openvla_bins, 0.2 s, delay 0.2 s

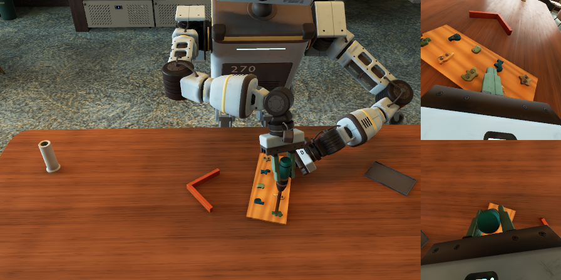R 206 97 1005, 12 96 26, -96 18 -21, 33. L 231 110 1253, -85 50 18, -19 -61 77, 0. Base. Camera 893, 0 -78 -63

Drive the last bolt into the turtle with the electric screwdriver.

131 128 128 128 128 128 0 128 128 128 128 128 128 0 128 128 128
